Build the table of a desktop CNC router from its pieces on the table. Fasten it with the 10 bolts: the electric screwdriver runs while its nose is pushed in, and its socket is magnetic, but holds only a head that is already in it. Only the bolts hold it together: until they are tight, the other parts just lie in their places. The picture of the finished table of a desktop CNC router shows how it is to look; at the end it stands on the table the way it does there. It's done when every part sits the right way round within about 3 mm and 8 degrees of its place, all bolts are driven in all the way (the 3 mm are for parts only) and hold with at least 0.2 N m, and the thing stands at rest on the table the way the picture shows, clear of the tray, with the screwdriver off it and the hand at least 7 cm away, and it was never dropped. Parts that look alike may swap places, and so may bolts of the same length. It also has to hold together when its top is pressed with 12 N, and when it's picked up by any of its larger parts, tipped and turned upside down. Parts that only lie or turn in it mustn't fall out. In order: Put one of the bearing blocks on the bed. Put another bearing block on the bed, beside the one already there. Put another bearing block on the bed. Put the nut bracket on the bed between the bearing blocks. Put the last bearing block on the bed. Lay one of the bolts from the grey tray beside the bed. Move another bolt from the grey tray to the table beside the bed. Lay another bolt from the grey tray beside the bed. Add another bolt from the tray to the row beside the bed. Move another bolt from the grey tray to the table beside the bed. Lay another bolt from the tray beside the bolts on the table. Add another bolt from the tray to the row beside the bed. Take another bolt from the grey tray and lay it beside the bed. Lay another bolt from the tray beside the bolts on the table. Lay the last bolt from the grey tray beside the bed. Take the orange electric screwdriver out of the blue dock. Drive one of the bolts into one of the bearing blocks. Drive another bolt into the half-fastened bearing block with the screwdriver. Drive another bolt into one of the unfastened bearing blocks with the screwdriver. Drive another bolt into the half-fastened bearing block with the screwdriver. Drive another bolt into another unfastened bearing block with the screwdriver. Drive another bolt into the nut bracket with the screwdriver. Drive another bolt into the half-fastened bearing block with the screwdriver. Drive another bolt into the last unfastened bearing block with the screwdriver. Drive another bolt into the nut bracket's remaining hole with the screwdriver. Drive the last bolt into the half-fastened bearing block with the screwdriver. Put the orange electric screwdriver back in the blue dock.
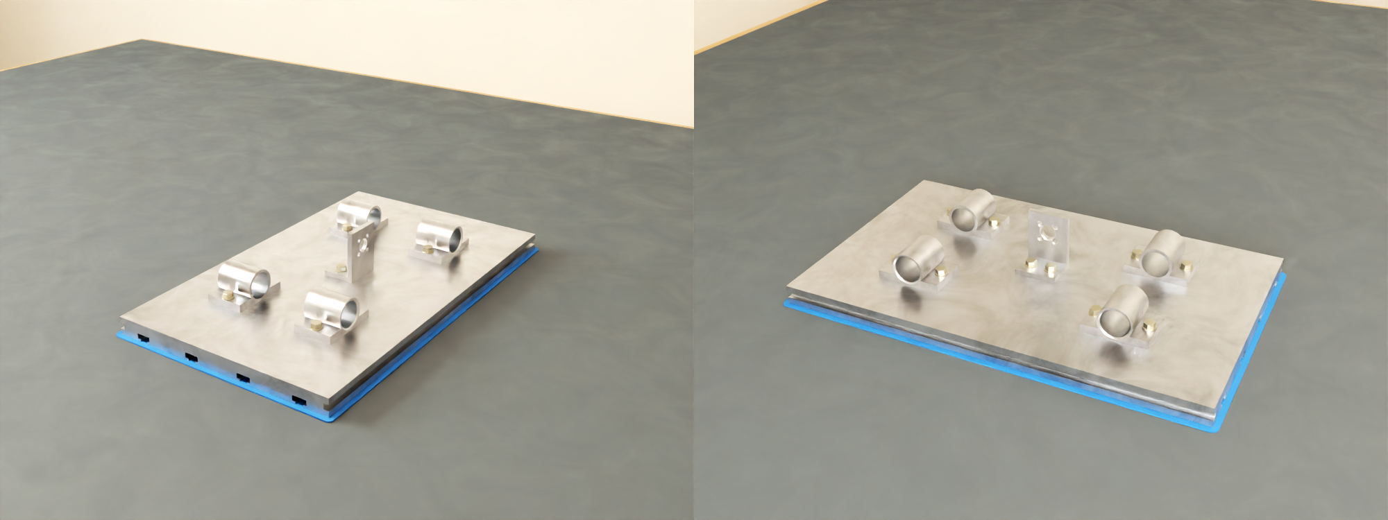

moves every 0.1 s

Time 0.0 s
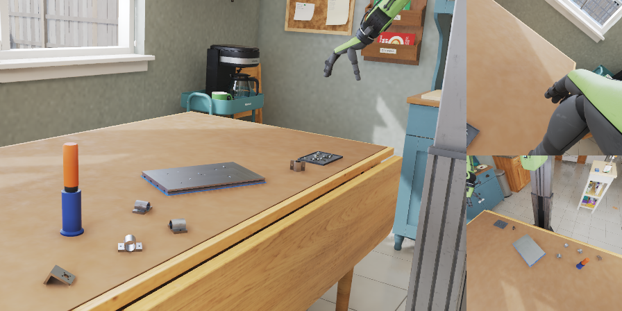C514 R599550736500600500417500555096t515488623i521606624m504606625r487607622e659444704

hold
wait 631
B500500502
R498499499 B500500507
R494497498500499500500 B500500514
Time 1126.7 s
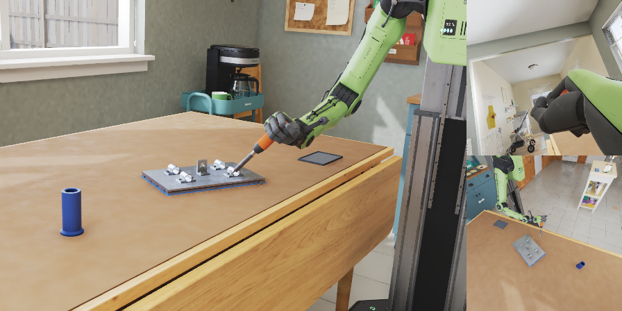C514 R535571571508525403427435478000t535565602i520540566m505539566r491535560e589561680

R458481518497494487500
R457482519499496487500
R457484521500498487500i501507492
R457485522500499487500
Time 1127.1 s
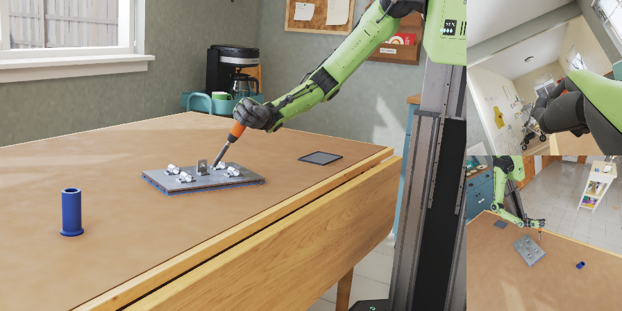C514 R517564579519519404417450474000t535565602i520540566m506538566r491535560e573551684

R458486525500500487500
R460486528500500486500
R465488531499500486500
R472492533498499486500i501507491
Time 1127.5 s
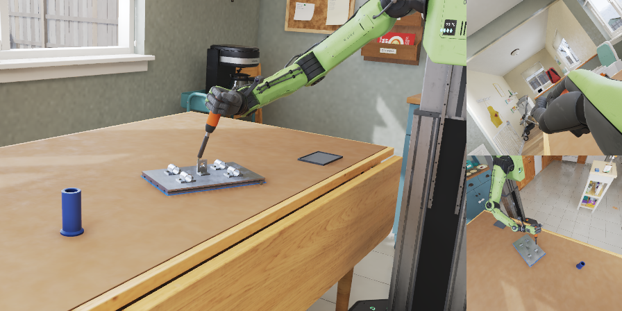C514 R501558588523515404410466473000t535565602i520540566m506538566r491535560e562540688

R481497533497497487500r499508494
R491501532497496488500
R499504528497495490500
R504505523497495492500i502507492
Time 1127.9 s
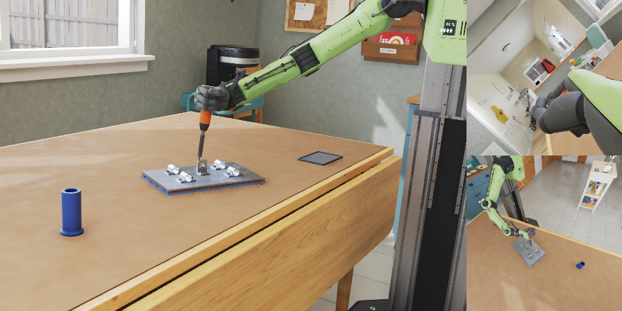C514 R494558604532505405407484468000t535565602i520540565m506538566r490535560e559535691

R507505519498495493500
R509505517498495494500
R508504512499496496500
hold
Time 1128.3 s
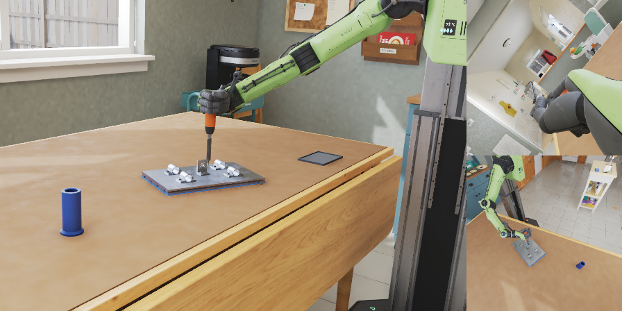C514 R497560611538499408408492462000t535565602i521540565m506538566r490535560e560534693

Ri501508492
R500499500
Ri500508492
hold
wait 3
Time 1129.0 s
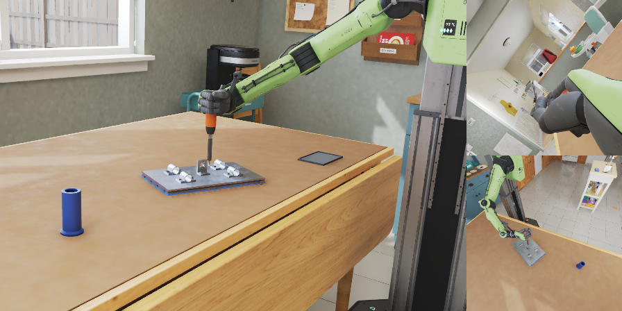C514 R497560611539499408408492461000t535565602i520540566m506538566r490535560e560534693

hold
hold
R500501501500501500500
R497505505500502500500
R495507506500503501500
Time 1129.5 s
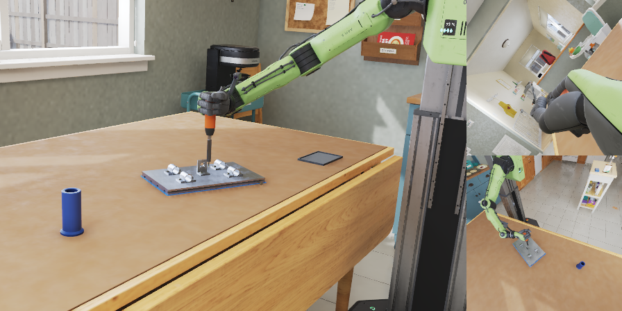C514 R497561612537499407408492463000t535565602i520540566m506538566r490535560e560534693

R495507505500503501500
R497506503500503500500
R498506501500502500500
R499504500500502500500
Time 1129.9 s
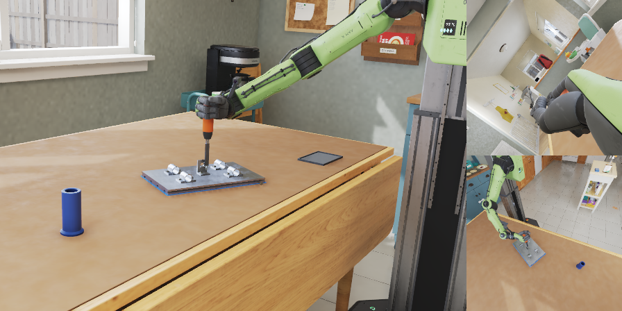C514 R495564614533498406406492467000t535565602i520540566m506538566r490535560e561537691

R500503499
R500503499501501501500
R500502500501501501500i502507492
R500501500
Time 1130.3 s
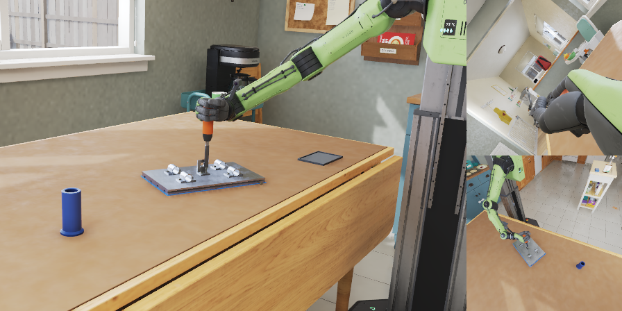C514 R494565613532499405406492468000t535565602i521540566m506538566r490535560e562538690

hold
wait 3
Ri500508492r498508495
hold
hold
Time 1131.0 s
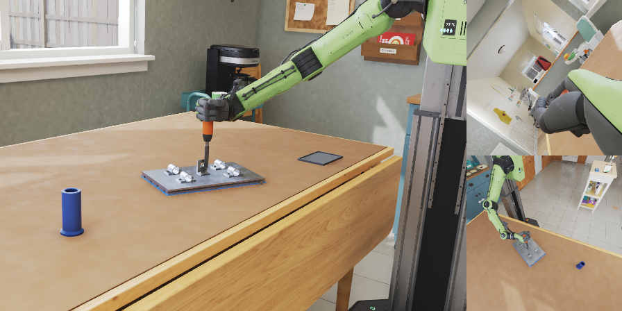C514 R494566613532499405405492468000t535565602i520540566m506538566r490535560e562538690

Rr499508494
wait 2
R501500500r500508494
R501502501
R501503502
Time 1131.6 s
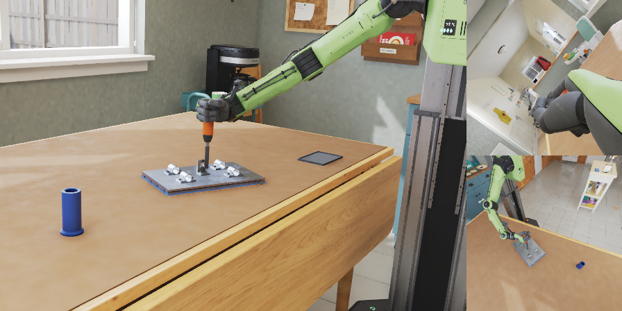C514 R495566614532499405405492469000t535565602i520540566m505538566r490535560e562538690

R501502501501500500500
hold
hold
hold
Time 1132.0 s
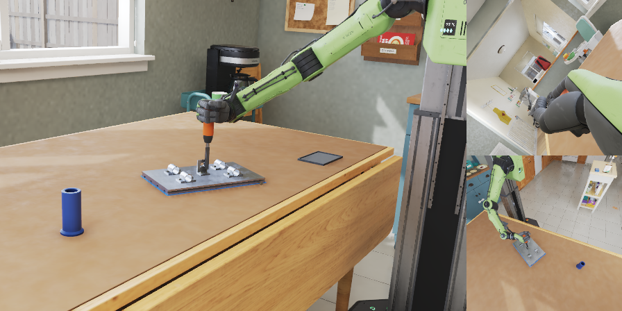C514 R495567614532499405405492469000t535565602i520540566m505538566r490535560e562538690

Ri502507492
hold
R500500500501501500500
R499501499
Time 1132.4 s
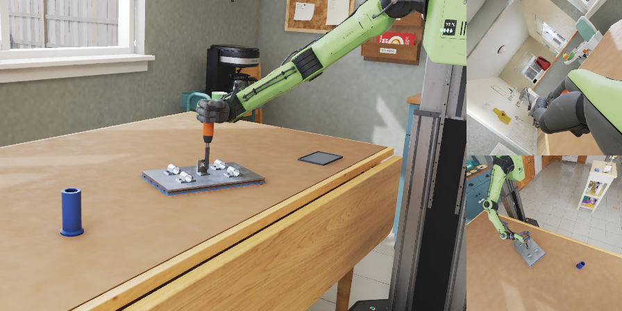C514 R495567614531499405405492469000t535565602i521540566m506538566r491535560e562538690

R498502498501502500500
R499503499501502500500
R500504499m499508494
R501504499501501500500i500508492
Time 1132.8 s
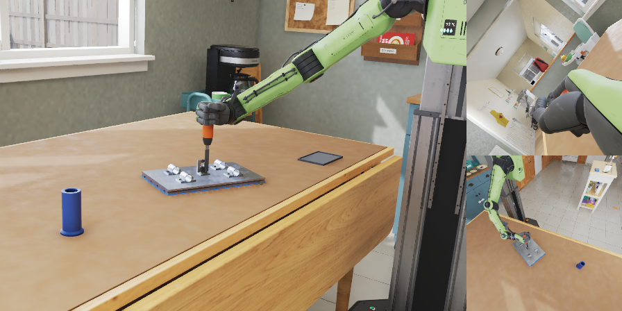C514 R494568613529499404405492471000t535565602i521540566m505539566r491535560e563539690

R501503499500501500500
R501504499500501500500
R500505499
R500505499500501499500m500507493
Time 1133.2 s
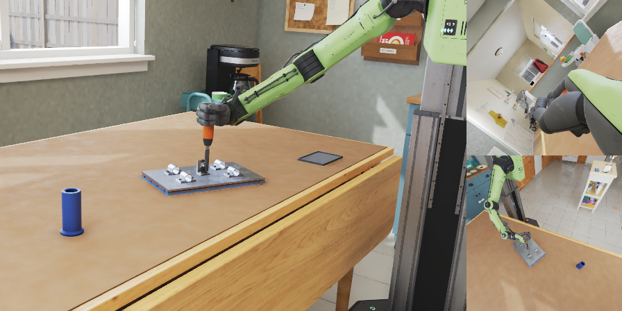C514 R494569613528500404404491472000t535565602i520540566m505539566r491535560e563540689

R500505500r499507493
hold
R499504501499501499500
hold
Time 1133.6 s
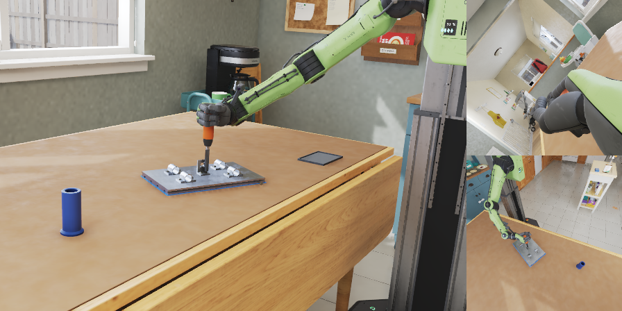C514 R494569612528500404404491472000t535565602i520540566m505538566r490535560e563540689

hold
R500504501
hold
R500504501
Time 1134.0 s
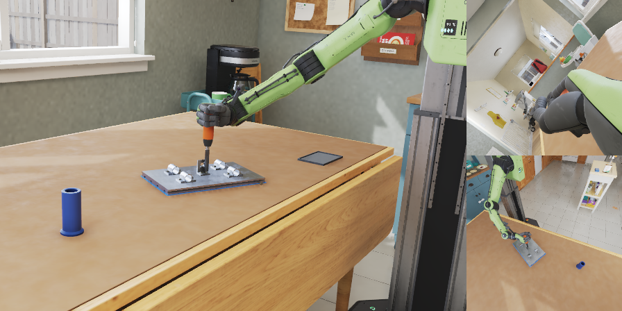C514 R494569612528500404404491473000t535565602i520540566m505538566r490535560e563540689

Rm500507493
hold
R500504501i502507492r499508494
R499505501
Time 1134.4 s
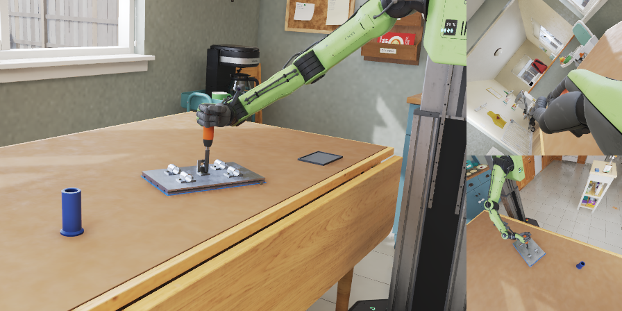C514 R494570613527500404404491473000t535565602i521540566m505538566r490535560e563540689

hold
hold
R500505501
Ri500507492
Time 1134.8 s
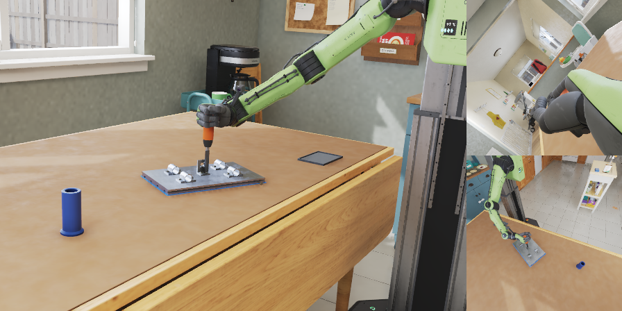C514 R494570613527500404404491473000t535565602i521540566m505538566r490535560e563540689

R500505501499501499500
hold
hold
hold
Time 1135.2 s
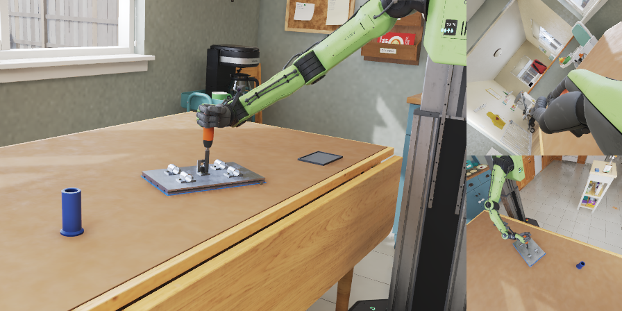C514 R494570613527501404404491473000t535565602i520540566m505538566r490535560e563541689

R500504500
hold
R500504501
hold
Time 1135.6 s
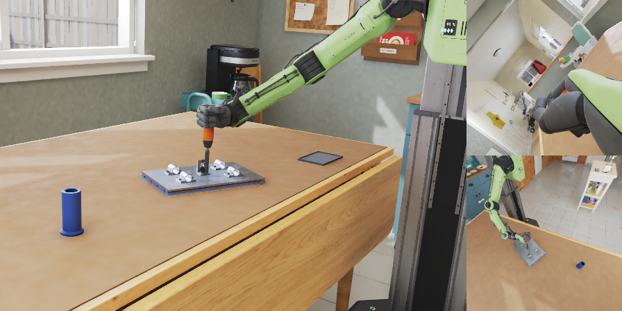C514 R494570612527501404404491473000t535565602i520540566m505538566r490535560e563541689

hold
R500505501
hold
hold
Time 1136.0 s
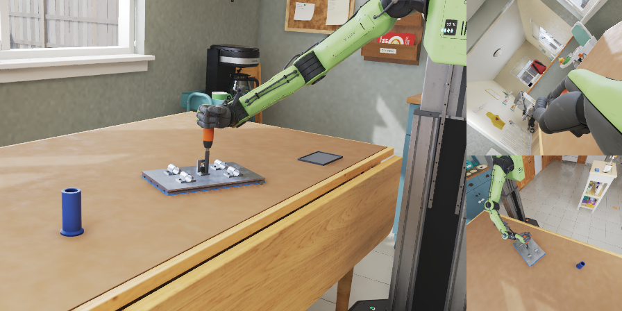C514 R494570612526501404404491474000t535565602i520540566m505538566r490535560e563541689

R500505500499501498500
hold
R500505501
hold
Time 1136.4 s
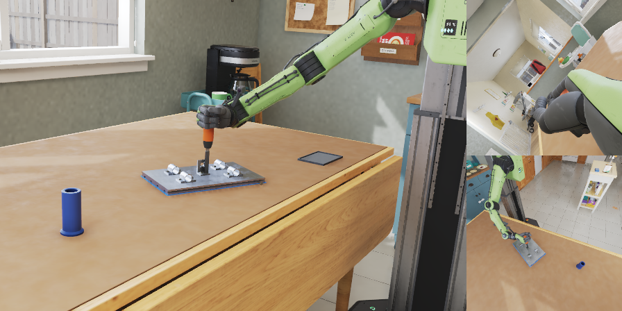C514 R494571612526501404404491474000t535565602i520540565m505538565r490535560e564541689

R500504501
Ri501508492m500508494r499508495
hold
hold
